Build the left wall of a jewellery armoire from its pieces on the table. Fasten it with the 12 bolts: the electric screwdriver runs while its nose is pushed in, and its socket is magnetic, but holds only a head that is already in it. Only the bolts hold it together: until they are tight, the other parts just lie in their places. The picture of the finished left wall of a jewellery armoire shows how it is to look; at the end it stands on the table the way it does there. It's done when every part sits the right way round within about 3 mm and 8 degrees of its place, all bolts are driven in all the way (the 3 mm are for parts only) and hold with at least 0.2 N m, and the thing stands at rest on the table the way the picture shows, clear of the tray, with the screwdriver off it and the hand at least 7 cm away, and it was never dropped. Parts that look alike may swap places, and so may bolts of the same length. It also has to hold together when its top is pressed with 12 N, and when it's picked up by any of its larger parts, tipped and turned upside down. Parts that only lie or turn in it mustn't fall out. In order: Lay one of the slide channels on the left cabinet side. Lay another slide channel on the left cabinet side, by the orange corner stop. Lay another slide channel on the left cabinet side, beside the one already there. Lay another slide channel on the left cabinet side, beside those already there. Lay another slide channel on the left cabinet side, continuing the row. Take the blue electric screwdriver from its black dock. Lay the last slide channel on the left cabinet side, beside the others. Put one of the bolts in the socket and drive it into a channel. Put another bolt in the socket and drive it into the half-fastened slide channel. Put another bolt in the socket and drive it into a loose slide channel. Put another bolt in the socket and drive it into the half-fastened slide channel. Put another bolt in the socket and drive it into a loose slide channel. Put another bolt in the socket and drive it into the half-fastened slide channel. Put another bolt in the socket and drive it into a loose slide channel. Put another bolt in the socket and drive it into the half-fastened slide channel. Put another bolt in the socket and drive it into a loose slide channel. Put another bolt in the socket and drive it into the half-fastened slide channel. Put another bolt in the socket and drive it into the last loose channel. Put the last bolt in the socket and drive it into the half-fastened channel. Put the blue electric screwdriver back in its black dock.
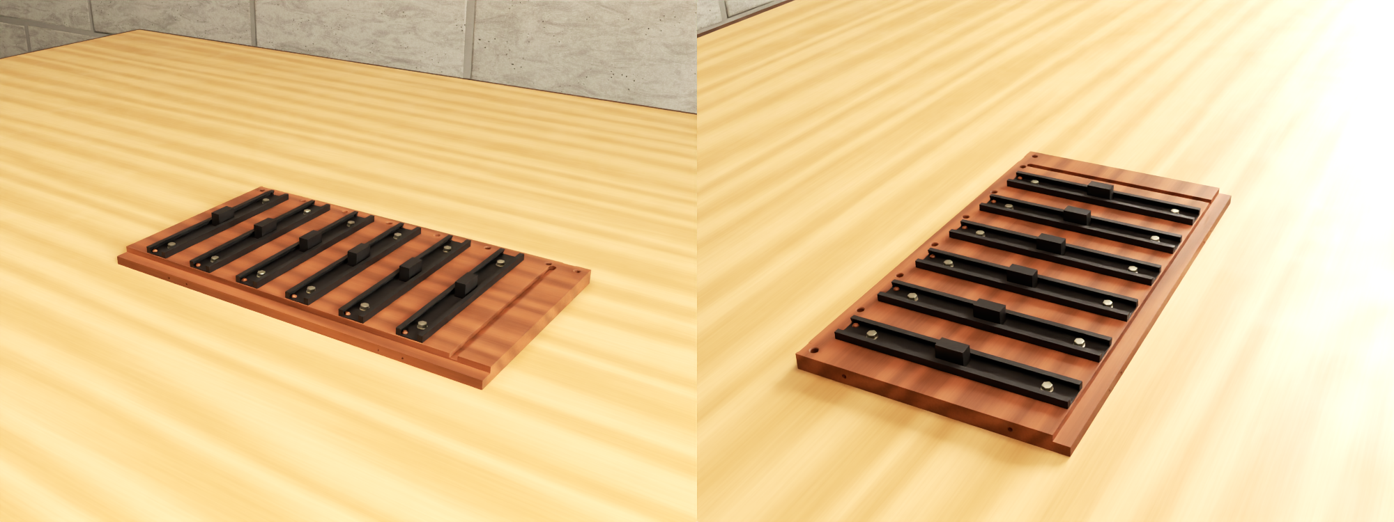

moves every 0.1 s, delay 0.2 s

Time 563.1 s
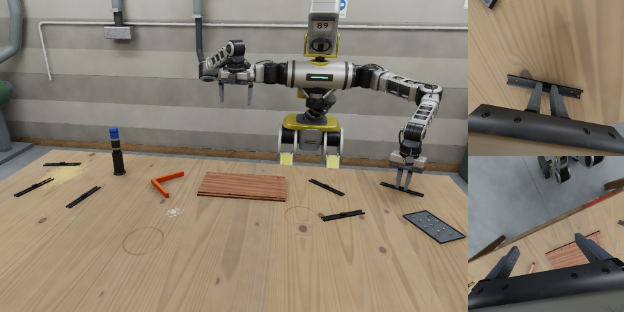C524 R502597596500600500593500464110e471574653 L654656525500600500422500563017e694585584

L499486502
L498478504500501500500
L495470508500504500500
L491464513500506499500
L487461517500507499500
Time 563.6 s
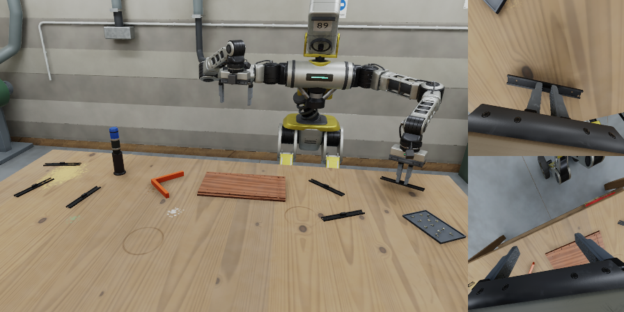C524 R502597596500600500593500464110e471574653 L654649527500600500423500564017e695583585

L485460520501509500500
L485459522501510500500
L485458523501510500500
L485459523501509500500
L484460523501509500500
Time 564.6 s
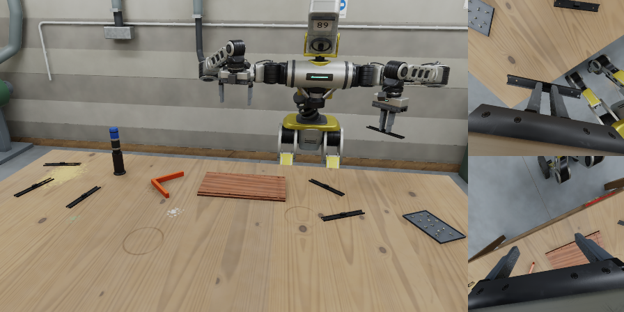C524 R502597596500600500593500464110e471574653 L638606548500600499448501586017e698565588

L494484509500503500500
L497492504
hold
hold
hold
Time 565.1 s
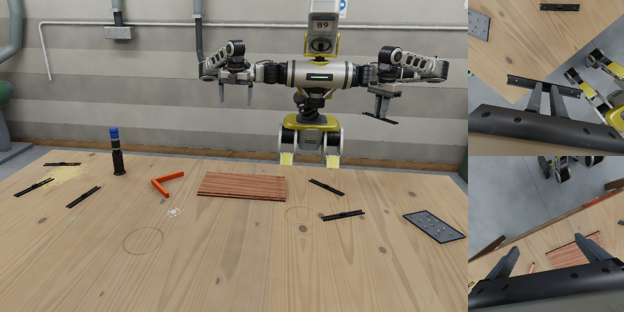C524 R502597596500600500593500464110e471574653 L635597554501600500454501589017e696561587

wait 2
R500500501500501500500 L500500500500501500500 B500500497
R498500503 L498500499 B500500491
R495500506500502500500 L493500498500502500500 B500500483
R493500510500503500500 L488500497500503500500 B500500475
R492500513500504500500 L485500497500504500500 B500500467
R492500514500504500500 L485500498500504500500 B500500459
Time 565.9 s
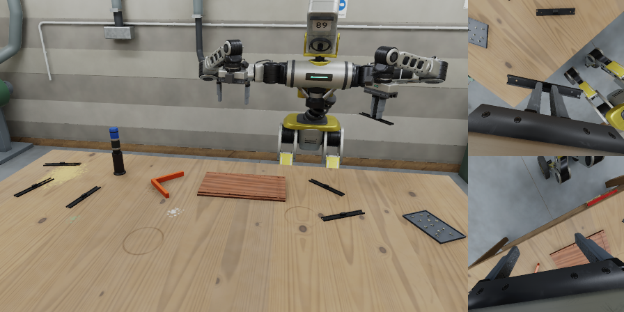C524 R499597602500600500591500459110e470574658 L629597552500600500460500591017e693561584

R493500513500503500500 L485500498500503500500 B500500452
R494500513500503500500 L485500498500503500500 B500500445
R494500513500503500500 L486500499500503500500 B500500439
R495500513500503500500 L487499501499503500500 B500500434
R497500512500503499500 L489499501499503501500 B500500429
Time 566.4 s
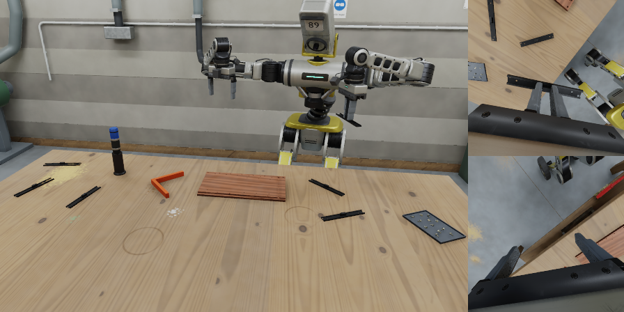C524 R486597628500600500579500438110e471574687 L601597549501600500482500598017e671560568

R500506510502502498500 L490499501500503501500 B500500424
R502506506 L491500502500502500500 B500500421
R501503502501501499500 L492500502500502500500 B500500419
R498500510500503500500 L495500501 B500500417
R499500512 L496500502500501500500 B500500415
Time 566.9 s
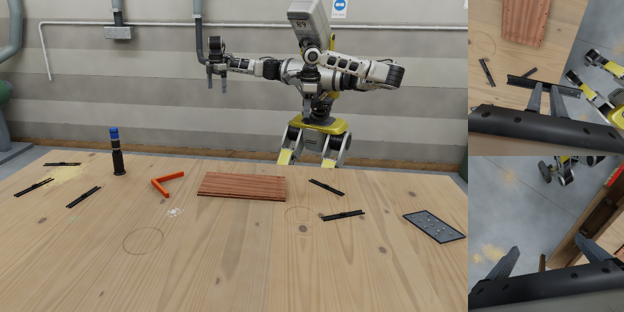C524 R480598665502600501556500417110e484575726 L563597555500600500514500599017e637560553

R501500508 L497500502 B500500415
R500499502501500500500e502496501 L498500501 B500500416
R500499499 L500500499 B500500417
R500500498 L502500499 B500500419
R499501498500500500500 L503501498 B500500423
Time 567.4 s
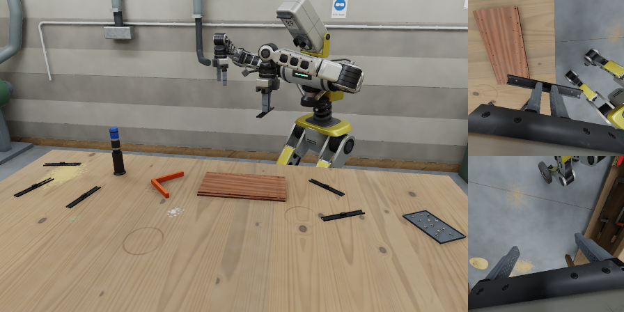C524 R486598706502600501525500403110e511574762 L528597573500600500546500589017e598559549

R498501497499500500500 L504500497500499500500 B500500427
R496489506488506507500e532486514 L505499495500498500500 B500500431
R496499490500497500500e488501494 L505499494e507499497 B500500436
R495498485507493499500 L507499494500498501500 B500500442
R489501483505494499500e472508489 L504503490500497500500 B500500449
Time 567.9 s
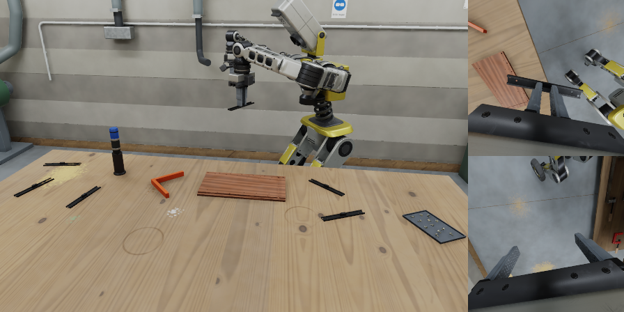C524 R500595737496600493493492401110e544572785 L507597595500600500567500574017e566558553

R492495492500498501500 L506498491500497500500 B500500455
R494500491500497500500 L508498491500497500500 B500500462
R491501489500497500500e487499495 L506501488500497500500 B500500470
R490500488500496500500 L507501487500497500500e511504492 B500500478
R491500488500496500500e486498494 L509500487500496500500 B500500486
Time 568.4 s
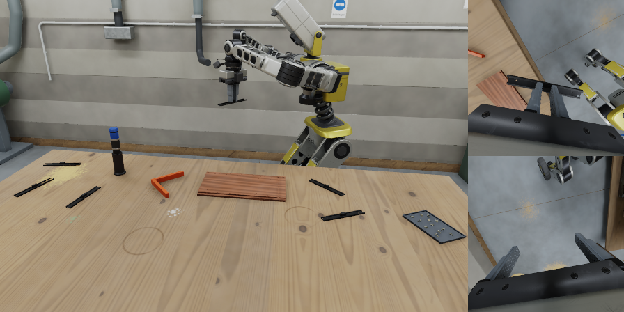C524 R508597746500600500487500401110e555574790 L499597607500600500575500566017e550559557

R490500488500496500500 L509500487500496499500e511505491
R490499487500497500500e486496494 L507498487500497500500 B504500499
R492501490500497500500 L506501489500497500500 B511500501
R494499494 L503499494 B520500500
R497502498 L501502497500499499500 B527500500
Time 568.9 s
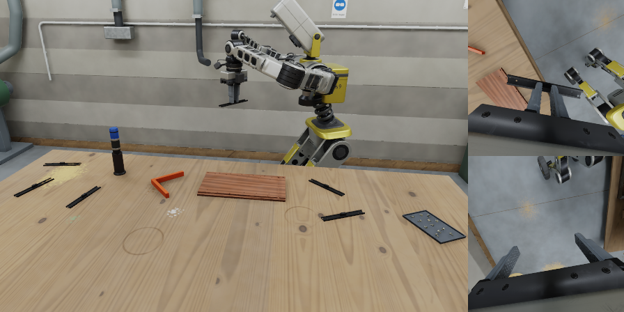C524 R505596743500600500490500400110e551574789 L500596603499600499574501568017e550560555

R498501499 B535500500
B542500500
B548500500
B554500500
B559500501
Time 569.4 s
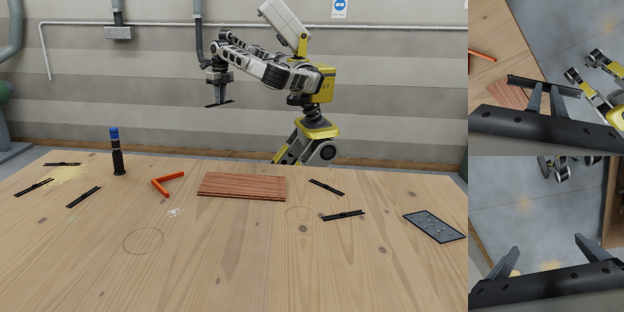C524 R486597739499600500491499400110e534573786 L484597600500600500572500569017e536560551

B564500501
B567500500
B570500500
B571500500
B572500500
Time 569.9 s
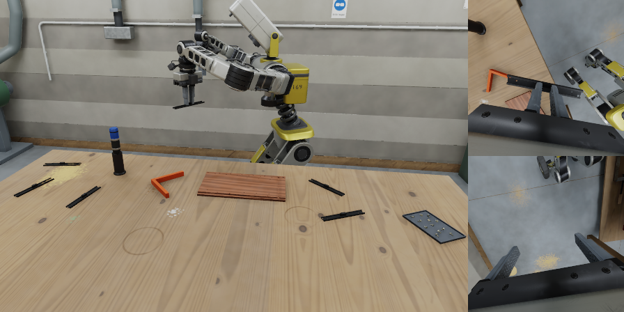C524 R453597734500600500492499400110e502573782 L451597595500600500572500569017e504560546

B572500500
B572500501
B570500501
B567500500
B563500500
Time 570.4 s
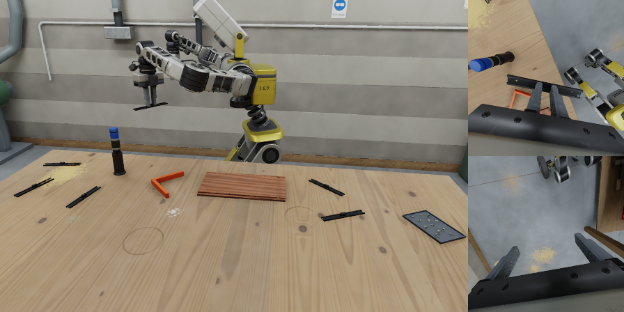C524 R415597728500600500492499400110e464573776 L413597589500600500572500569017e466560541

B559500500
B554500501
B549500500
B542500500
B535500500
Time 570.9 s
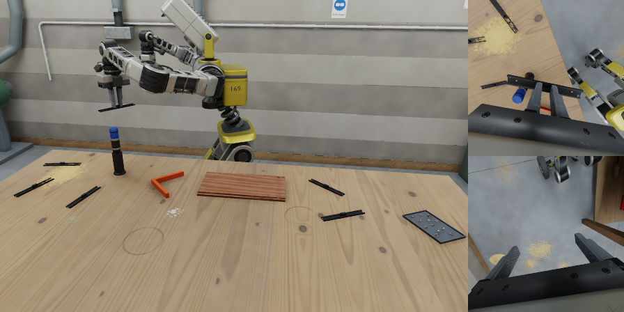C524 R383597724500600500492500400110e431573771 L381597584500600500572500569017e434560536

B527500500
B519500500
B511500500
B504500501
R500499499500499500500 L502500499 B501500505
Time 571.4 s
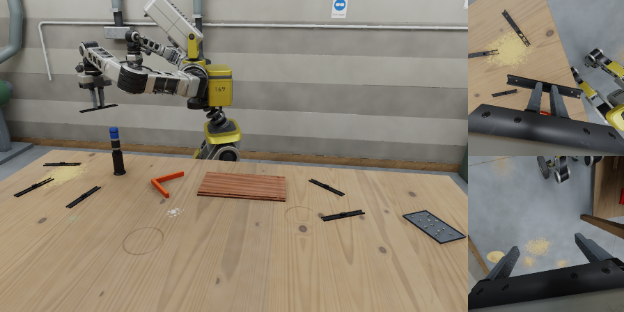C524 R368597721500600500492500400110e414573769 L366597582500600500572500569017e417560533

R498499496 L503500496500499500500 B500500511
R494500492500498500500 L504500492500498500500 B500500519
R493500490500497500500 L506500490500497500500 B500500526
R493500489500497500500 L508499490500497500500 B501500533
R493500489500497500500 L509500490500497500500 B501500539
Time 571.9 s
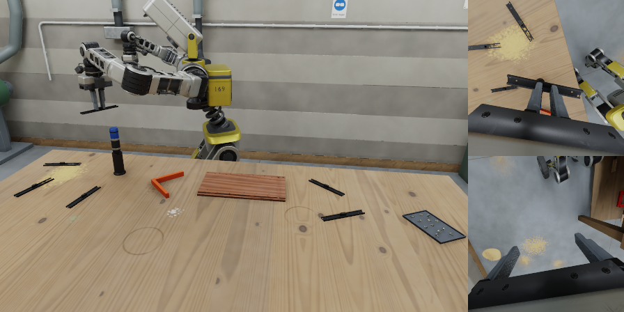C524 R363597715500600499498499400110e408573766 L370597576500600499568500573017e421560531

R493501488500497500500 L508500490500497500500 B501500546
R494500488500497500500 L509500490500497500500 B500500552
R495500489500497500500 L509499491500497500500 B500500558
R495500490500497500500 L509500493500497500500 B501500563
R496500490500497500500 L508500493500497500500 B501500567
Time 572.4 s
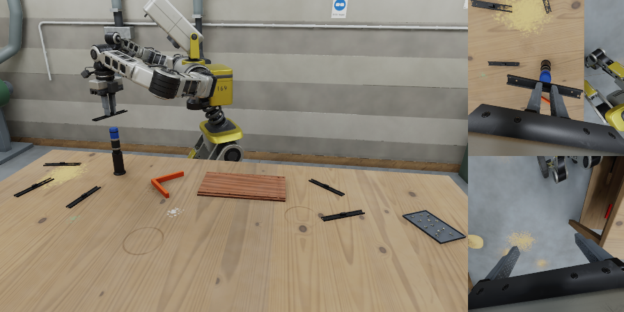C524 R351597691500600499520499402110e384573751 L388597557500600500550500587017e445561522

R497500490500497500500 L508500494500498500500 B501500571
R499500491 L508499495500498500500 B500500575
R499500492500498501500 L507499497500498500500 B500500579
R499500492e498496495 L507500497500498500500 B500500582
R500500493500498500500 L506500498500498500500 B501500584
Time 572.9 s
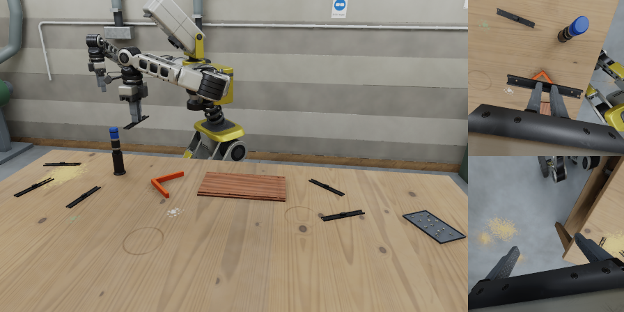C524 R342597655500600500549499413110e357573722 L418597538500600500521500598017e482562521

R501499495 L505500498 B501500585
R500499497 L503499499 B501500586
R500500498 L503500500 B501500586
B501500585
L500500500 B501500584
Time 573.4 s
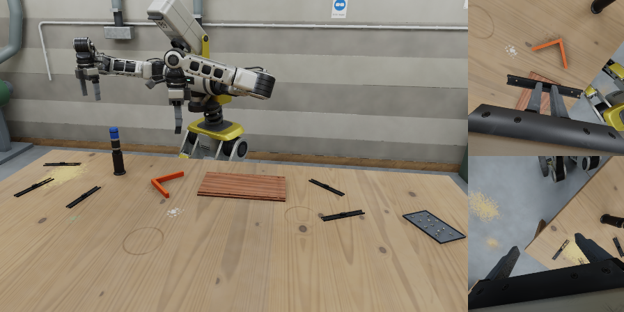C524 R347597613500600500575500434110e339572683 L457597528500600500488500599017e522564533

R500500501 L499500500 B500500583
R500500502 L498500500 B500500581
R499500504 L497500500 B500500578
R497500504500501500500 L495500499500501500500 B501500574
R496500505500502500500 L494500498 B501500570
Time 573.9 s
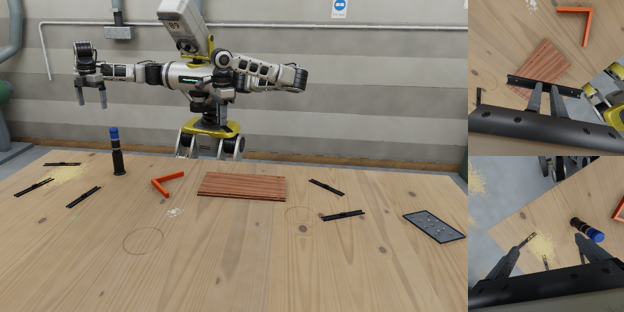C524 R362597579500600500592500460110e334572642 L493597532500600500458500591017e554564556

R496500506500502500500 L493500497500502500500 B501500566
R495500507500502500500 L493500497500502500500 B500500561
R494500507500502500500 L492499497500502500500 B500500556
R493500507500502500500 L491499497500502500500 B501500550
R492500507500502500500 L490500495500503500500 B501500544
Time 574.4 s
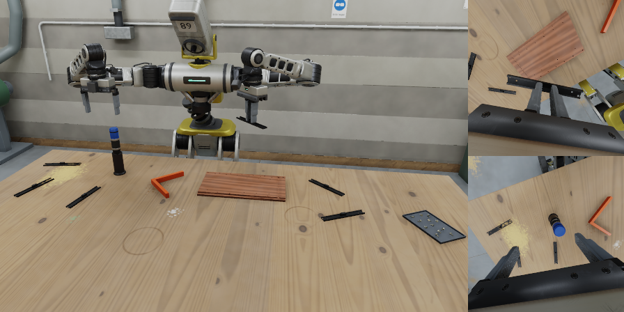C524 R379597559500600500598500481110e338572612 L517597540500600500439500580017e572563579

R491500508500503500500 L490500494500503500500 B500500537
R490500509500503500500 L489500494500503500500 B500500530
R490500509500503500500 L488499494500503500500 B500500523
R490500508500503500500 L488500493500503500500 B500500516
R489500509500503500500 L489500493500503500500 B500500509
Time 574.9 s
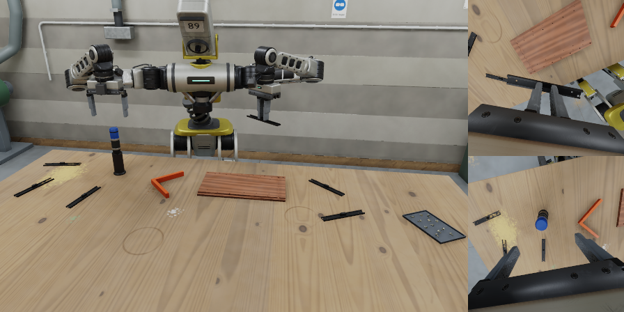C524 R388597551500600500600500490110e342573598 L527597546500600500433500574017e578562592

R489500509500503500500 L489500494500503500500
R490500508500503500500 L489500494500503500500
R493500506500503500500 L492500496e494495495
L496500498500501500500
R498500501 L498500499
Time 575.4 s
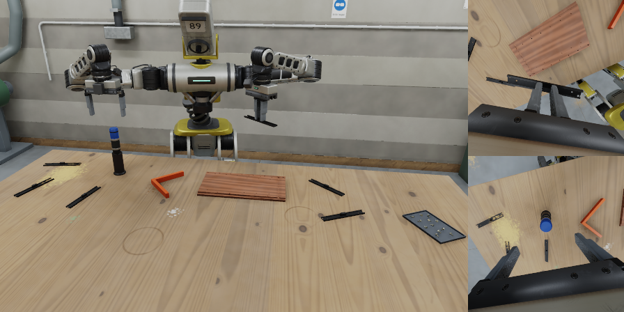C524 R384597554500600500599500487110e340573601 L523597544500600500435500576017e575562591

L499500499
hold
hold
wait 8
R498501500500502500460
R493503500500507500460
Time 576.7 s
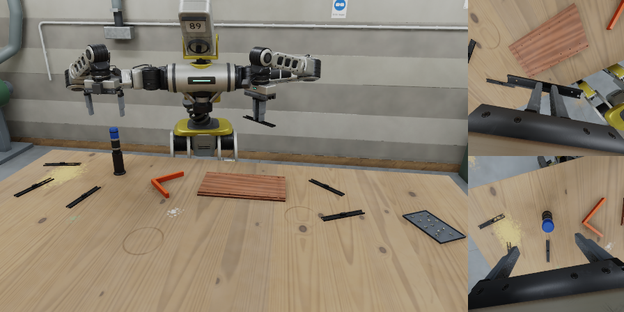C524 R384597554500600500599500486110e340574602 L522597543500600500435500576017e574560590

R486507500500515500460
R476512499500526500466
R466517499500535500500
R460519499500541500500
R458520499500544500500
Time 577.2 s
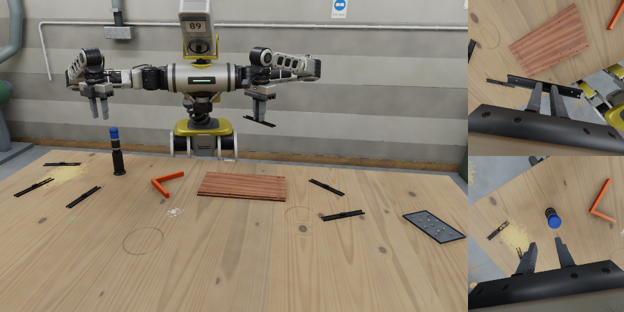C524 R376600554500600500591500458036e338575607 L523597543500600500435500576017e574560590

R457520498500545500500
R456520498500545500500
R456521499500545501500
R459522501500545501500
R462524505500545501500
